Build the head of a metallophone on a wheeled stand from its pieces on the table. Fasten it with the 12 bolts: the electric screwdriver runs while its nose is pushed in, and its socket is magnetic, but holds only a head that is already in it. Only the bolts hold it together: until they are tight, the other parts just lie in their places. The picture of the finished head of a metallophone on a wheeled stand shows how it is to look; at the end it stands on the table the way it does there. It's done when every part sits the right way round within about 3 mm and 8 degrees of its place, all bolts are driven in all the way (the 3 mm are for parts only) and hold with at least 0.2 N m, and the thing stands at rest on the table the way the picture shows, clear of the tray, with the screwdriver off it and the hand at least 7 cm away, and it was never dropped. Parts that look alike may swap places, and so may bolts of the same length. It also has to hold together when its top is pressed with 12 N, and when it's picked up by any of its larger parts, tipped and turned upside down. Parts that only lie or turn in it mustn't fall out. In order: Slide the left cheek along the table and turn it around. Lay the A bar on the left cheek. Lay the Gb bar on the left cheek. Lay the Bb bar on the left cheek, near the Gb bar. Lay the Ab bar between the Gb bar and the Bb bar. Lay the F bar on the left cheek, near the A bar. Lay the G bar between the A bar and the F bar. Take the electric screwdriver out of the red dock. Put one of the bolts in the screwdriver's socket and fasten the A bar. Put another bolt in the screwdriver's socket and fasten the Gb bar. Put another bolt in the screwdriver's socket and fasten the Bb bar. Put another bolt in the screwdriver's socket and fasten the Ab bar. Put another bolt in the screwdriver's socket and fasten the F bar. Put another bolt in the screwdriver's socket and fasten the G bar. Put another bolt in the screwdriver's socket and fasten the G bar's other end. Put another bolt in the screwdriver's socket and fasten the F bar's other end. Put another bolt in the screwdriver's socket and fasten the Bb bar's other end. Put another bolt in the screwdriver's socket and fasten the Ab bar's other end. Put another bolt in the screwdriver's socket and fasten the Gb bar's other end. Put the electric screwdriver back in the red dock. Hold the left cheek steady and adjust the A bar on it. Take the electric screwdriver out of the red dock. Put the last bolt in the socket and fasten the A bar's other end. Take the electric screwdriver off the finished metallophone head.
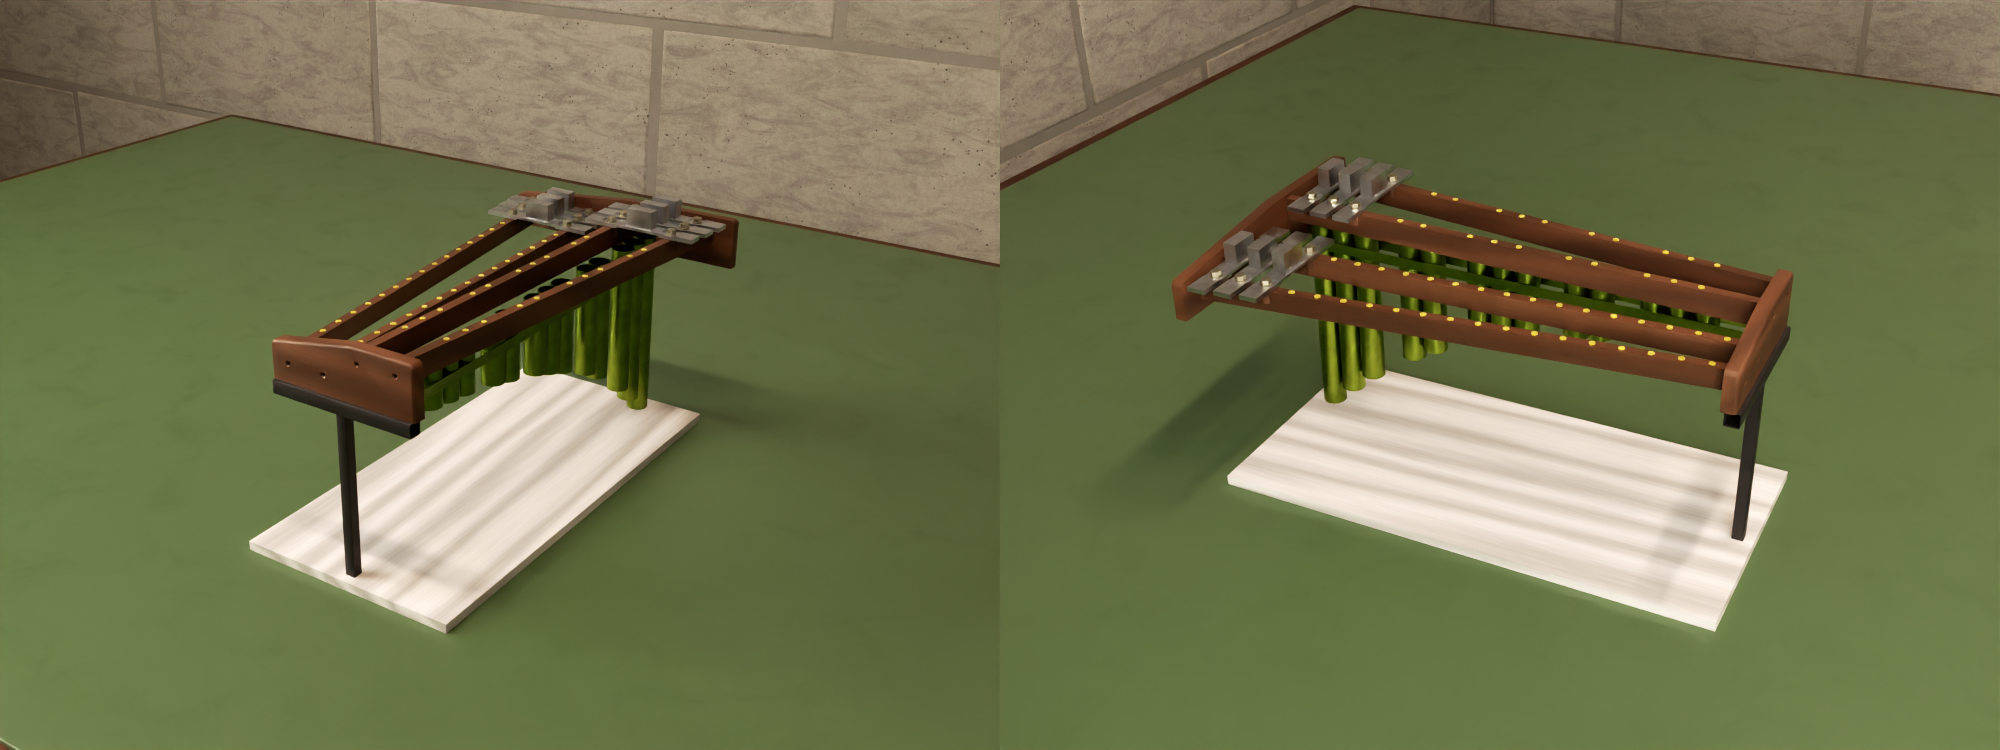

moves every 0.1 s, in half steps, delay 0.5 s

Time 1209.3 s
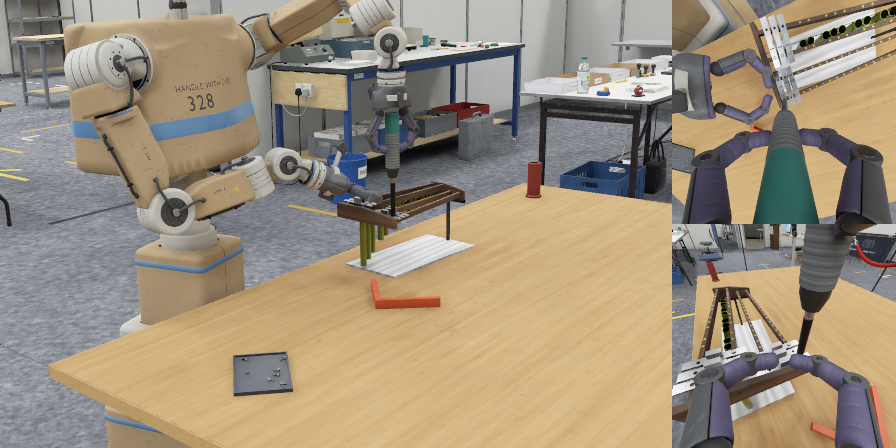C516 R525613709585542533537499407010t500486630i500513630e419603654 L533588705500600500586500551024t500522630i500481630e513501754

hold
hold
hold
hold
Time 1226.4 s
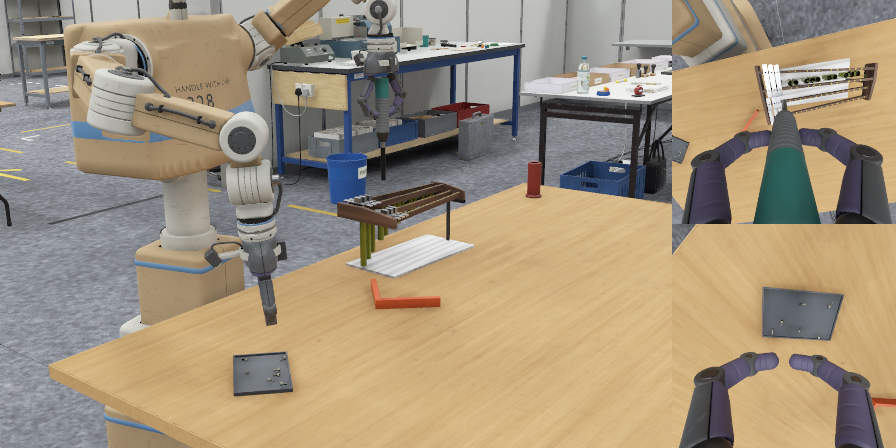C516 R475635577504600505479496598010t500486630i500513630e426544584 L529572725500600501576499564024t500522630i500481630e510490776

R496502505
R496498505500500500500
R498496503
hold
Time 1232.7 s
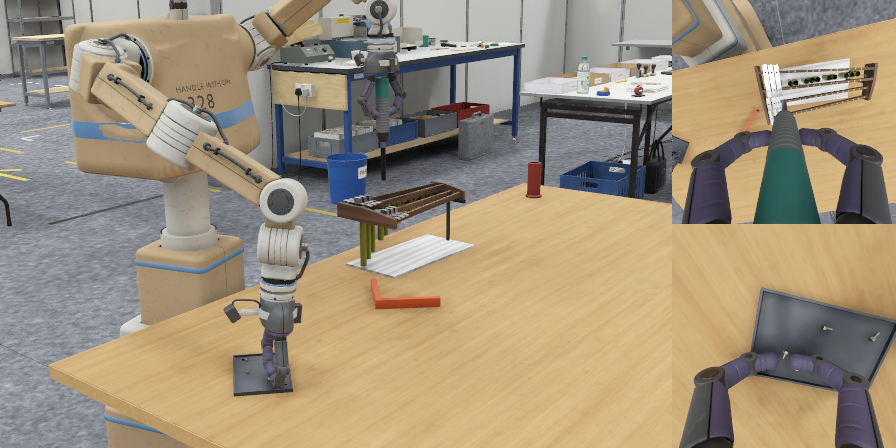C516 R475658577490600497469500595010t500486630i500513630e440557598 L529572725500600501576499564024t500522630i500481630e510490777

Rt500504500i500495500
Rt500503500i500495500
Rt500503500i500495500
Rt500500499i500498499
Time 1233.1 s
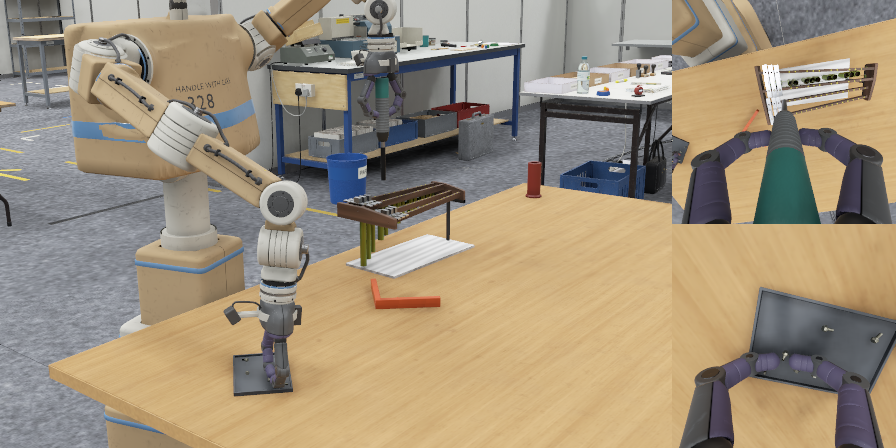C516 R475658577491600497469500595004t500490630i500511630e440557598 L529572726500600501576499564024t500522630i500481630e510490777

Rt500502498i500494497
Rt500505496i500491494
hold
hold
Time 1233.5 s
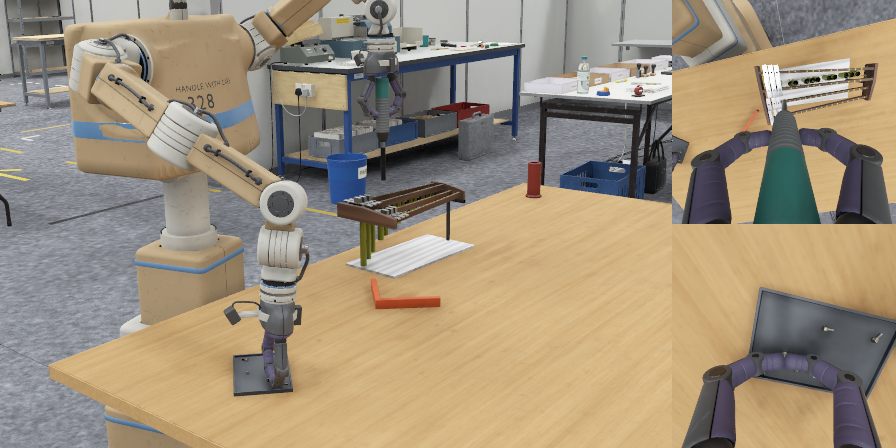C516 R475658577491600497469500595000t500493630i500507631e440557598 L529572726500600501576499564024t500522630i500481630e510490776

hold
hold
hold
hold
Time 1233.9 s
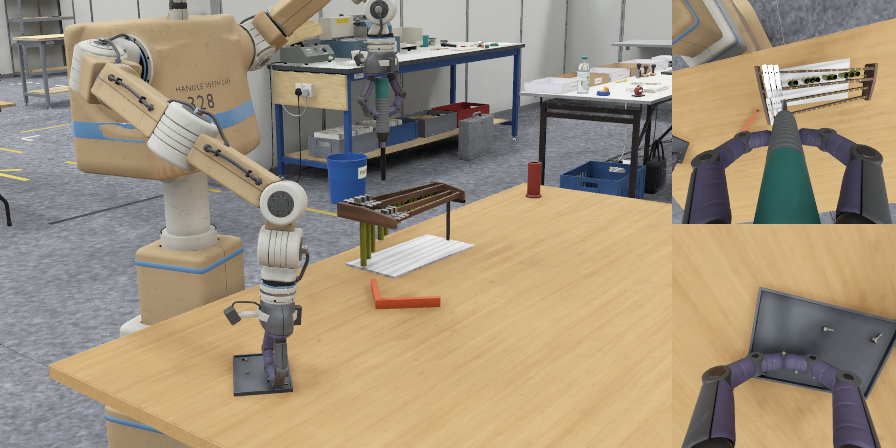C516 R474658577491600497469500595000t500493629i500506630e440557598 L529572725500600501576499564024t500522630i500481630e510490776

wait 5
R498496503 L497496500
R497476508501502498500 L484498488
R499452514504504498500 L469502468
R504448528511508496500 L452504450
R508464542516514495500 L445504440
R511476551519518495500 L442506435
R513484555521520496500 L443506433
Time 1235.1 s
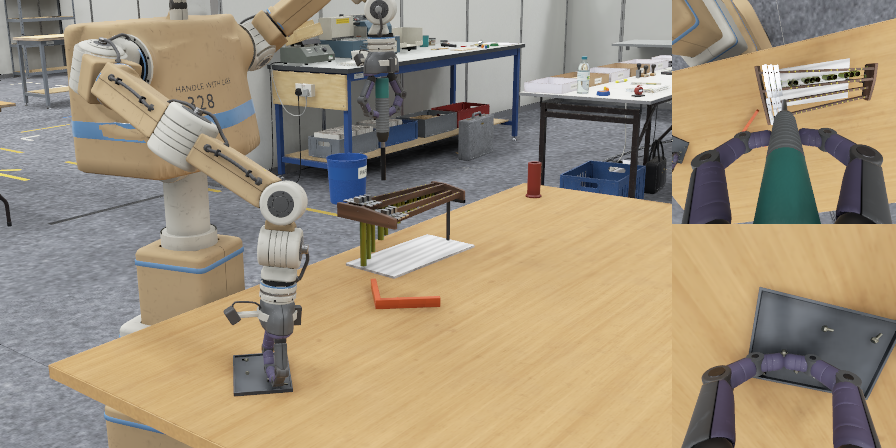C516 R475658577491600497469500595000t500493629i500506630e439556597 L529572725500600501576499565024t500522630i500481630e510490776

R513488558522520494500 L448514442
R513488558522522494500 L454526452e492514445
R512488557522522497500e500502500 L469536471
R512486560524522498500 L485540491
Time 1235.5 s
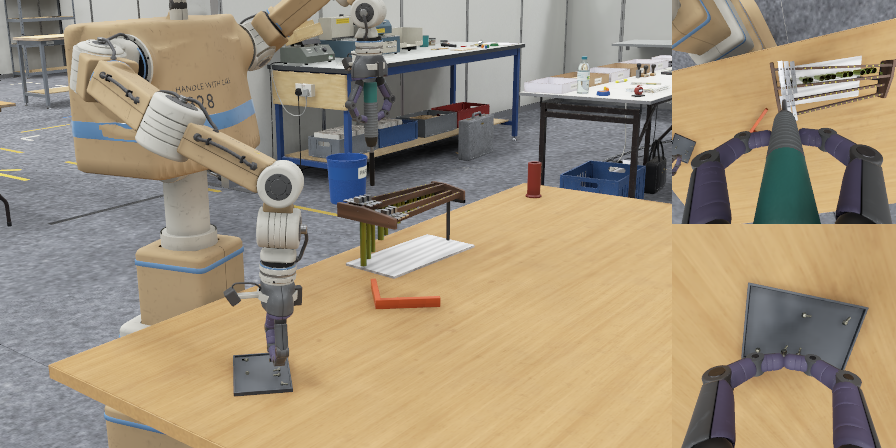C516 R477649585495600508478491597000t500493629i500506630e435551592 L518573712501600501576499564024t500522630i500481630e509490765

R512484560524522498500 L496528502
R510486556523522500500
R510486556524524501500
R510488556526524502500
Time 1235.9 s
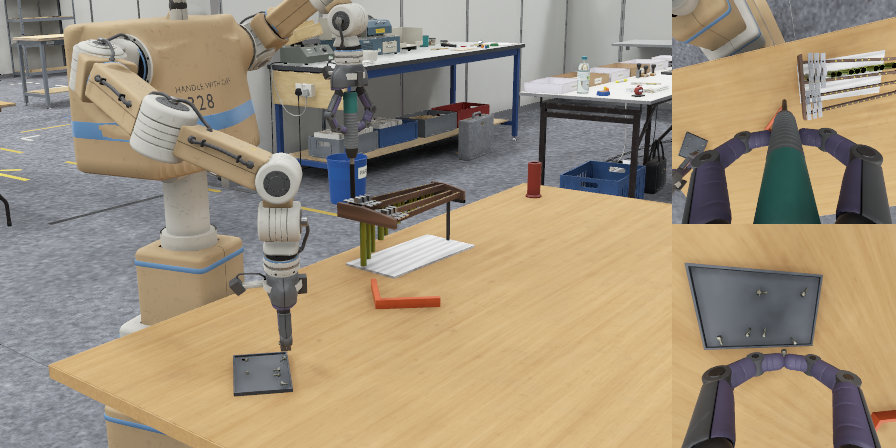C516 R480647595500598521491479597000t500493629i500506630e434552591 L509578702500600501576499564024t500522630i500481630e507493754

R512488557526524502500
R515488559526524502500
R516486558526524505500
R514486557526524505500 L499496504
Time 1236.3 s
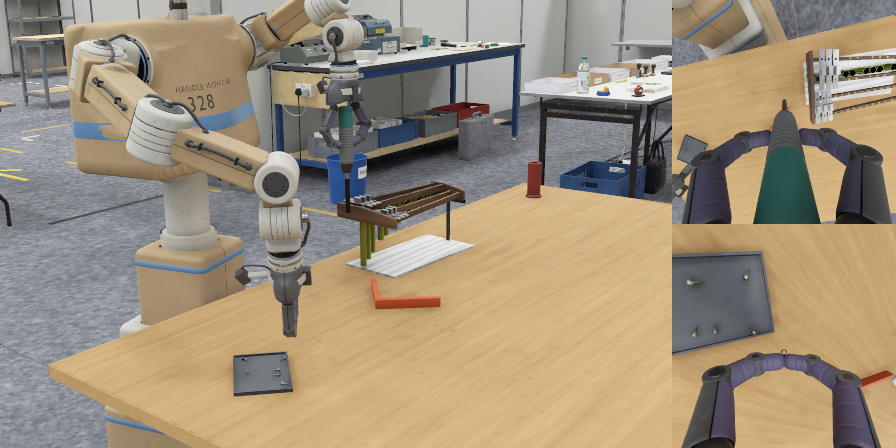C516 R483645607504593537507463593000t500493629i500506630e432555590 L508583701500600501576499564024t500522630i500481630e509495753

R513488558527526508500
R509490557527524508500
R510488559527524508500
R513488558527526508500
